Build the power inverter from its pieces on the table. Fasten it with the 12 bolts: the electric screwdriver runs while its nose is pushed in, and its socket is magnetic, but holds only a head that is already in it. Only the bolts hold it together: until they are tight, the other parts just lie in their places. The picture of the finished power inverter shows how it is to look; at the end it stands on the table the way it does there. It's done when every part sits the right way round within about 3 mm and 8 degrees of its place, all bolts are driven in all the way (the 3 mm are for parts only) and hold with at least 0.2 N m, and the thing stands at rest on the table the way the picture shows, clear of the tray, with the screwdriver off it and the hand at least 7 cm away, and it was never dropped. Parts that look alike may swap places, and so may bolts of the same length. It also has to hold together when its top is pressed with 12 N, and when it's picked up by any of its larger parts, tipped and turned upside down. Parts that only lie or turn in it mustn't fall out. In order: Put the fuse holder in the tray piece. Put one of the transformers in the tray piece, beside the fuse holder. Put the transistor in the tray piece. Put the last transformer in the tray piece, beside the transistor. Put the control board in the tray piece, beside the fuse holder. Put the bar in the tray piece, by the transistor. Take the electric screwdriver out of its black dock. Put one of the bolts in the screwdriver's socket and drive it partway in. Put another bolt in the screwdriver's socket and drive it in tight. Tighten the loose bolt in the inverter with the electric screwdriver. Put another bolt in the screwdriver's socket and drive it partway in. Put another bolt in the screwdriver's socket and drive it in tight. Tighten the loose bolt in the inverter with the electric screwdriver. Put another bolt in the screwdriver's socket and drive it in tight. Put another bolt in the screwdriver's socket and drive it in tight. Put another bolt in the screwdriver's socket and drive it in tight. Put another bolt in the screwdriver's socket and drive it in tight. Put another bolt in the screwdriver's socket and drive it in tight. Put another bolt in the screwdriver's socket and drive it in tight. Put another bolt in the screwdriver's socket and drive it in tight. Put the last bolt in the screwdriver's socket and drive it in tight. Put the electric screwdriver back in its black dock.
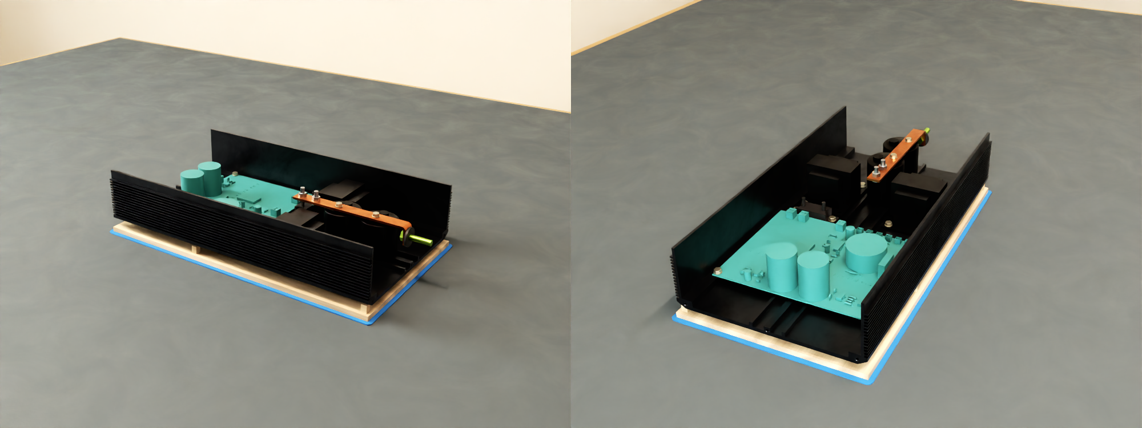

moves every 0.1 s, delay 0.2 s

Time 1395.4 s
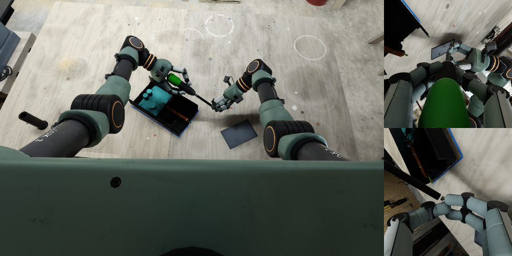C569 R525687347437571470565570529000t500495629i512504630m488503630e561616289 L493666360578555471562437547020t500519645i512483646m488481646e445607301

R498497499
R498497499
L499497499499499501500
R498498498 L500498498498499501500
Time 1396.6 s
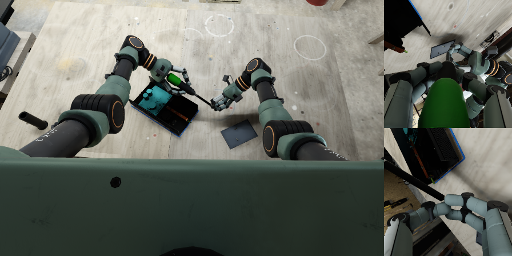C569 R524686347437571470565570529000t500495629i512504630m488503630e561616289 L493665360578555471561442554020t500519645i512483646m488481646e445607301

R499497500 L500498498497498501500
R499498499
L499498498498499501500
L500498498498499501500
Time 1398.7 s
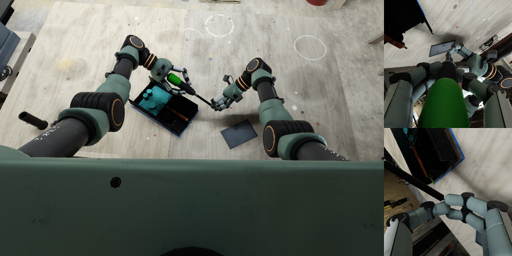C569 R524686347437571470565570529000t500494629i512504631m488504630e561616289 L493666360578555471560448561020t500519645i512483646m488481646e445606302

Rm500499500
hold
hold
Ri500500499
hold
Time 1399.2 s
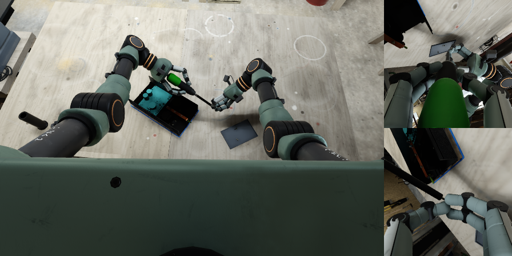C569 R525687347437571470565570529000t500495629i512504631m488504631e561616289 L493665360578555471560448561020t500519645i512483646m488481646e445606302

hold
hold
R500499499i500499500
hold
hold
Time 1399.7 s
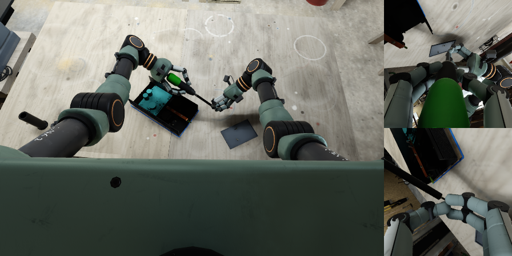C569 R525687347437571470565570529000t500495629i512505630m488504631e561616289 L493665360578555471560448561020t500519645i512483646m488481646e445606302

hold
hold
hold
R500499498
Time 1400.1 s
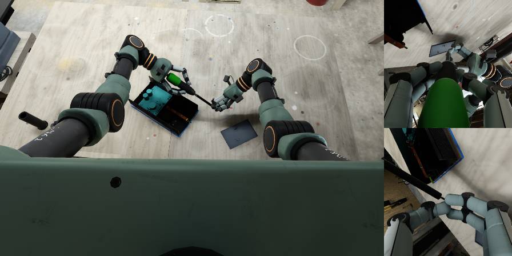C569 R525687347437571470565570529000t500495629i512504631m488504631e561616289 L493665360578555471560448561020t500519645i512483646m488481646e445606302

Rt500498500i500502500m500501500 L498497498
Rt500494500i500506500m500505500 L495495499
Rt500492500i500508500m500508500 L491491502501500501500
L486487504501500503500
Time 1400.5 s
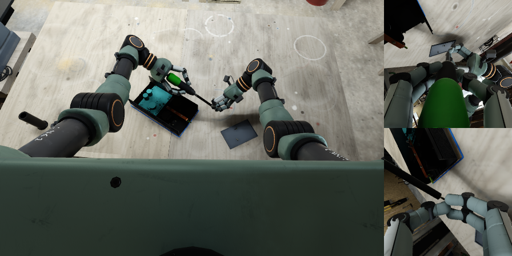C569 R525687347437571470565570529000t500494629i512505631m488505631e561616289 L492665360578555471560448561020t500519645i512483646m488481646e444606302

L477480507503501507500
L469475510505502512500
L462472513507503517500
L459474514508503520500
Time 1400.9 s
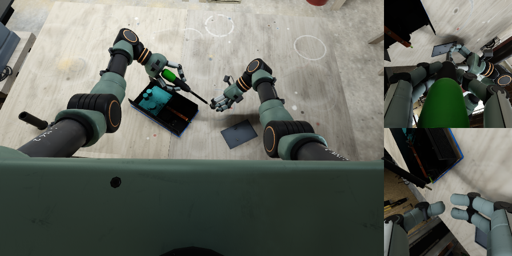C569 R525687347437571470565570529008t500487629i512512631m488512631e561616289 L484659364573562472565451558020t500519645i512483646m488481646e441607301

L455476516509503522500
L456482516508502522500
L455487517508501522500
L454491517508500523500
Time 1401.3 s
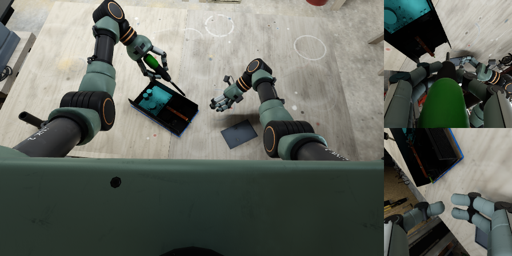C569 R525687347437571470565570529008t500487629i512512631m488512631e561616289 L465650370550584478579466551020t500519645i512483646m488481646e438604303

L455496516509499523500
L458501515508498522500
L461506514508497521500
L467510512507498518500
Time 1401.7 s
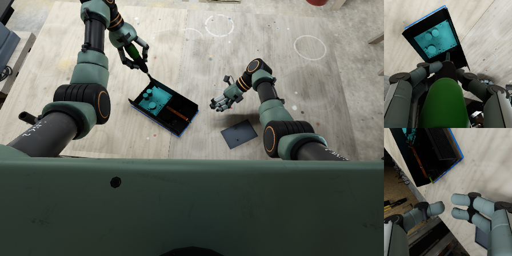C569 R525687347437571470565570529008t500487629i512512631m488512631e561616289 L445648378520597489587488549020t500519645i512483646m488481646e437602305

L477510507505499513500
L487506504503499508500
hold
L500499499
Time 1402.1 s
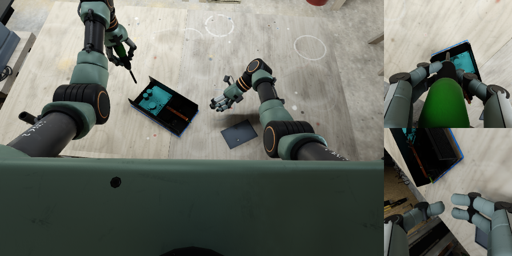C569 R525687347437571470565570529008t500487629i512512631m488512631e561616289 L432652383497600498586504551020t500519645i512484646m488481646e437602305

hold
hold
hold
B499499500
B492494500
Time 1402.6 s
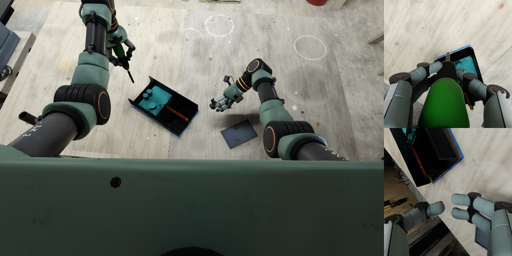C569 R525687347437571470565570529008t500487629i512512631m488512631e561616289 L431653384496600498586505551020t500519645i512484646m488481646e437603305

B480486500
B468478501
B459471501
B454467500
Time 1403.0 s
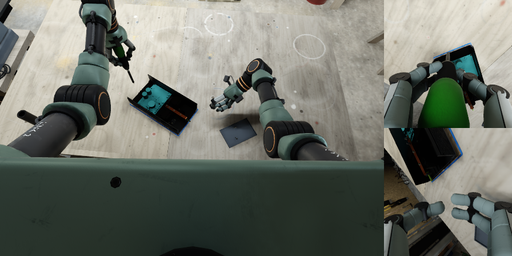C569 R526687345437572469566570528008t500487629i512512631m488512631e564617283 L432654382496600498586505551020t500519645i512484646m488481646e440603299

B453467500
B454468500
B462473501
B471479501
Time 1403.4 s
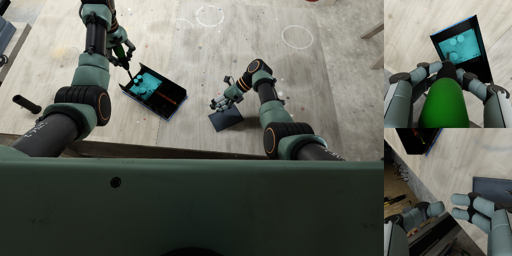C569 R525687347437571470565570529008t500487629i512512631m488512631e562617288 L431652384496600498586505551020t500519645i512484646m488481646e438603303

B482487500
hold
R497500501500500500500
hold
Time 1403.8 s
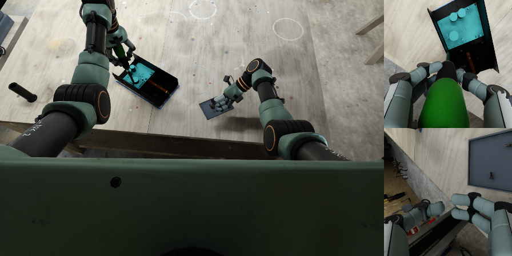C569 R524687348437571470565570529008t500487629i512512631m488512631e560616291 L431652385495600499586505551020t500519645i512484646m488481646e436602307

hold
hold
hold
R502498497
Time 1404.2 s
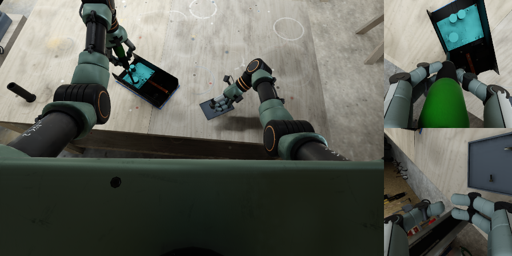C569 R525687346437571470565570529008t500487629i512512631m488512631e562616287 L432653383496600498586505551020t500519645i512484646m488481646e438603303

hold
hold
hold
hold
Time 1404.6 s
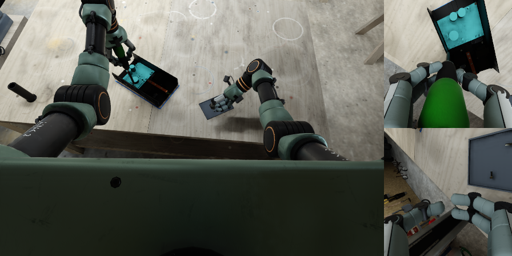C569 R525687347437571470565570529008t500487629i512512631m488512631e561616289 L431653384496600498586505551020t500519645i512484646m488481646e437602305

hold
hold
hold
hold
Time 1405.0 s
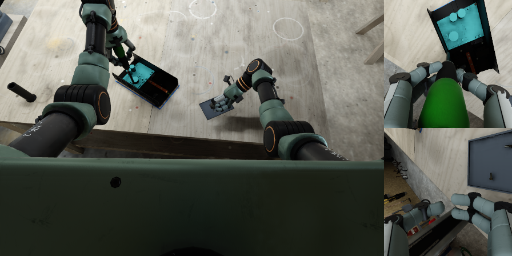C569 R525687347437571470565570529008t500487629i512512631m488512631e561616289 L431653384496600498586505551020t500519645i512484646m488481646e437603305

hold
hold
hold
hold
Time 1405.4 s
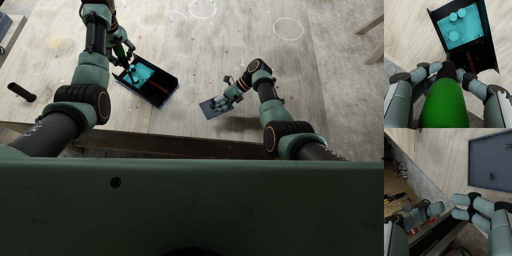C569 R525687347437571470565570529008t500487629i512512631m488512631e561616289 L431653384496600498586505551020t500519645i512484646m488481646e437603304

hold
hold
hold
hold
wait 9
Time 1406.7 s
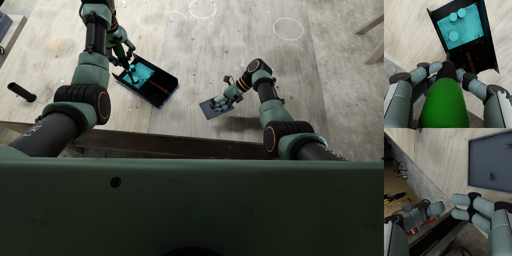C569 R525687347437571470565570529008t500487629i512512631m488512631e561616289 L431653384496600498586505551020t500519645i512484646m488481646e437603305

hold
hold
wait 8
Lm500527487
hold
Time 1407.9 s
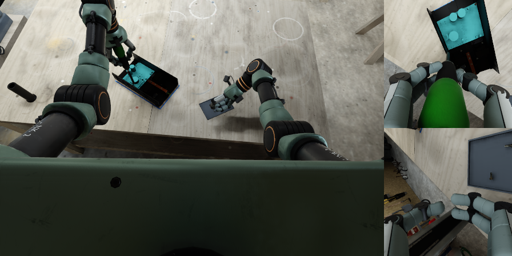C569 R525687347437571470565570529008t500487629i512512631m488512631e561616289 L431653384496600498586505551020t500519645i512484646m488481646e437603305

hold
hold
hold
hold
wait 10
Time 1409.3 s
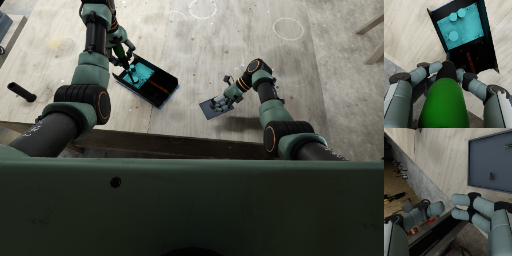C569 R525687347437571470565570529008t500487629i512512631m488512631e561616289 L431653384496600498586505551020t500519645i512484646m488481646e437603305

hold
hold
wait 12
Li500523490
hold
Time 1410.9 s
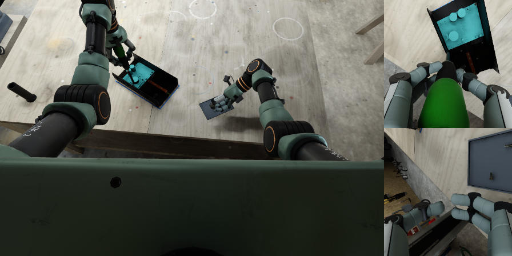C569 R525687347437571470565570529008t500487629i512512631m488512631e561616289 L431653384496600498586505551020t500519645i512484646m488481646e437603305

hold
hold
hold
hold
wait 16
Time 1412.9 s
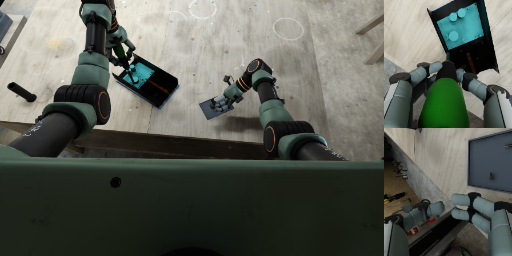C569 R525687347437571470565570529008t500487629i512512631m488512631e561616289 L431653384496600498586505551020t500519645i512484646m488481646e437603305

hold
hold
hold
hold
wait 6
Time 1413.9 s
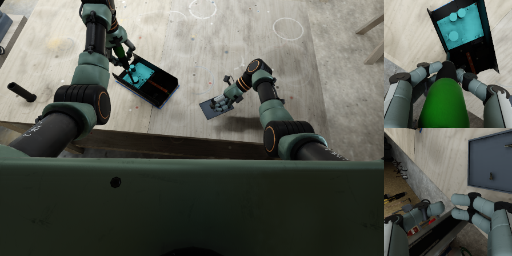C569 R525687347437571470565570529008t500487629i512512631m488512631e561616289 L431653384496600498586505551020t500519645i512484646m488481646e437603305

hold
hold
hold
hold
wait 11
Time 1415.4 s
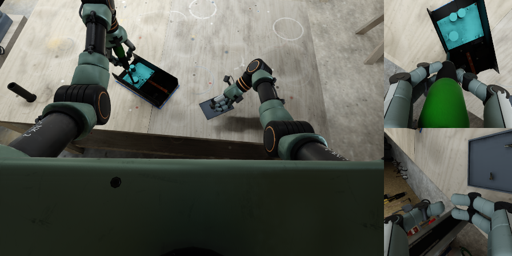C569 R525687347437571470565570529008t500487629i512512631m488512631e561616289 L431653384496600498586505551020t500519645i512484646m488481646e437603305

hold
hold
hold
hold
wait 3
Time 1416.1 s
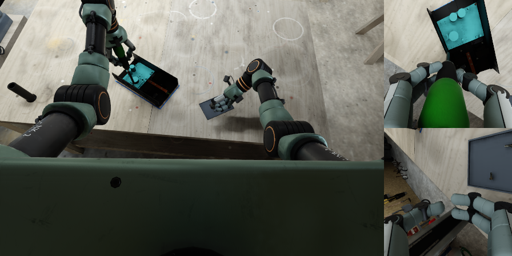C569 R525687347437571470565570529008t500487629i512512631m488512631e561616289 L431653384496600498586505551020t500519645i512484646m488481646e437603305

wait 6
L500499499
L500500499
L500505499
L500512499
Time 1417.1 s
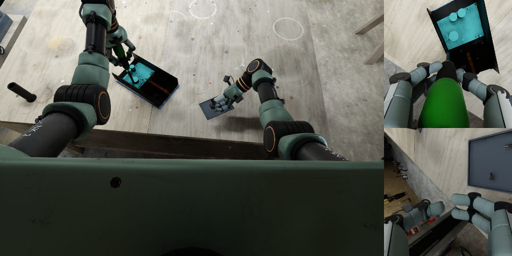C569 R525687347437571470565570529008t500487629i512512631m488512631e561616289 L431653384496600498586505551020t500519645i512484646m488481646e437602305

L499517499
L499519498
L499516498
L500513498
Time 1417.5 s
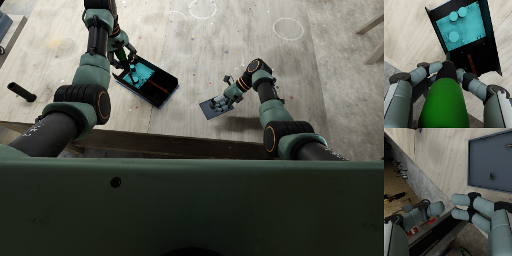C569 R525687347437571470565570529008t500487629i512512631m488512631e561616289 L431660384496600498586505551020t500519645i512484646m488481646e437603305

L501508499
L501503499
hold
hold
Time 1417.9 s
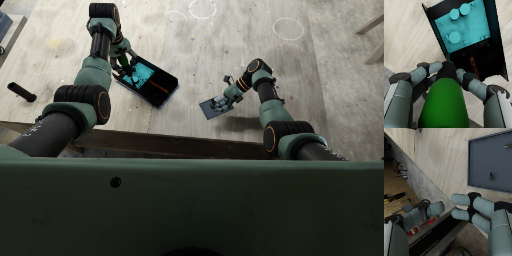C569 R525687347437571470565570529008t500487629i512512631m488512631e561616289 L431666384496600498586505551020t500519645i512484646m488481646e437602305

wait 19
L501498498
L501499498
L501500498
L500500499
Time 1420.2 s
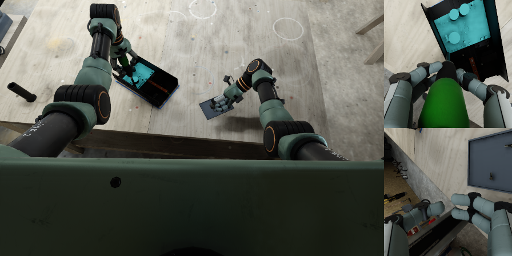C569 R525687347437571470565570529008t500487629i512512631m488512631e561616289 L431666384496600498586505551020t500519645i512484646m488481646e437602305

L500500499
L500499499
L500499498
hold
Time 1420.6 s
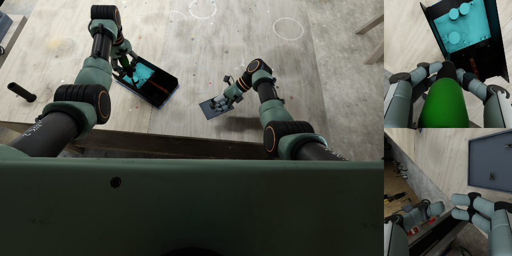C569 R525687347437571470565570529008t500487629i512512631m488512631e561616289 L431667384496600498586505551020t500519645i512484646m488481646e437602305

hold
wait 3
L500499499
L500501498
L500503498
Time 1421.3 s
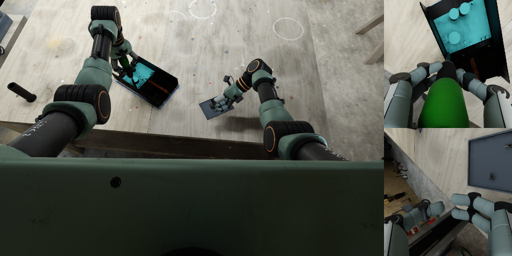C569 R525687347437571470565570529008t500487629i512512631m488512631e561616289 L431668384496600498586505551020t500519645i512484646m488481646e437602305

L500504498
L500504497
hold
hold
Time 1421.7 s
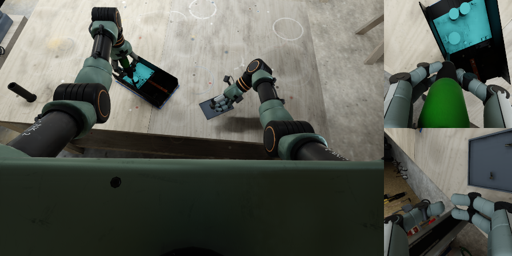C569 R525687347437571470565570529008t500487629i512512631m488512631e561616289 L431669385496600499586504551020t500519645i512484646m488481646e437602306

L500504497
hold
hold
hold
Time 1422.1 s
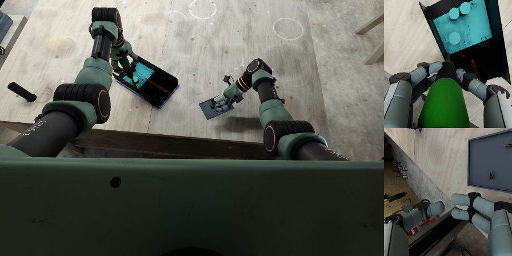C569 R525687347437571470565570529008t500487629i512512631m488512631e561616289 L431669384496600499586504551020t500519645i512484646m488481646e437602306

L500504497
hold
L500504497
hold
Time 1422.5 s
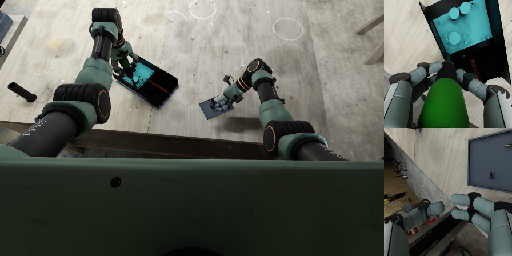C569 R525687347437571470565570529008t500487629i512512631m488512631e561616290 L431669384496600499586504551020t500519645i512484646m488481646e437602306

hold
L500504497
hold
hold
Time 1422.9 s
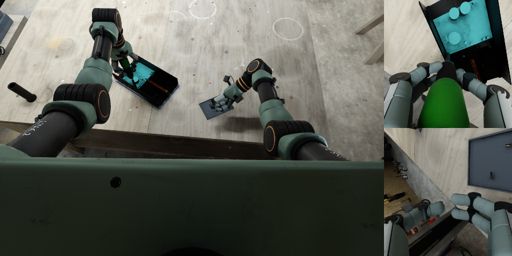C569 R525687347437571470565570529008t500487629i512512631m488512631e561616290 L431669385496600499586504551020t500519645i512484646m488481646e437602306

hold
L500504497
hold
hold
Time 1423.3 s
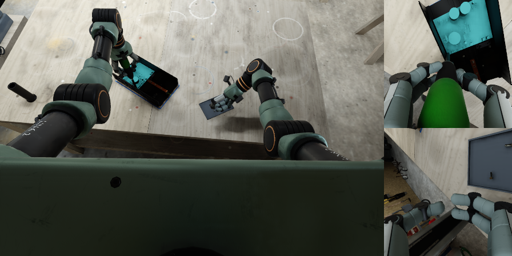C569 R525687347437571470565570529008t500487629i512512631m488512631e561616290 L431669385496600499586504551020t500519645i512484646m488481646e437602306

L500504497
hold
hold
L500504497
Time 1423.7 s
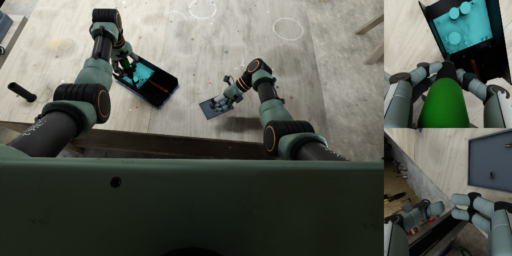C569 R525687347437571470565570529008t500487629i512512631m488512631e561616290 L431670385496600499586504551020t500519645i512484646m488481646e437602306

hold
hold
hold
L500504497
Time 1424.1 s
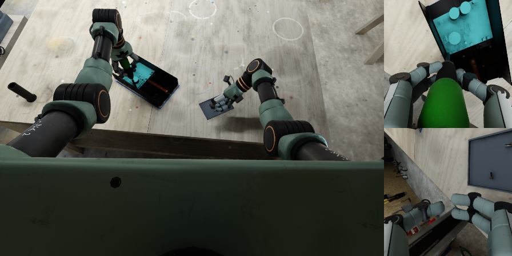C569 R525687347437571470565570529008t500487629i512512631m488512631e561616290 L431670385496600499586504551020t500519645i512484646m488481646e437602306

hold
hold
L500504497
hold
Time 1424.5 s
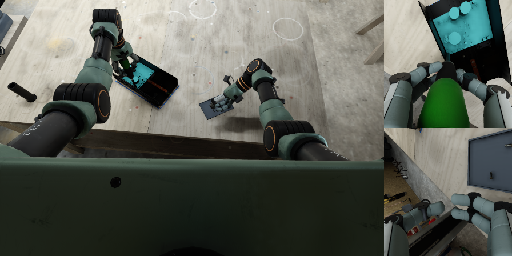C569 R525687347437571470565570529008t500487629i512512631m488512631e561616290 L431670385496600499586504551020t500519645i512484646m488481646e437602306

hold
L500504497
hold
hold
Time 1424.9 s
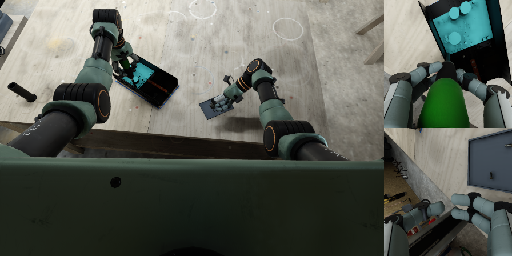C569 R525687347437571470565570529008t500487629i512512631m488512631e561616290 L431670385496600499586504551020t500519645i512484646m488481646e437602306

hold
L500504497
hold
hold
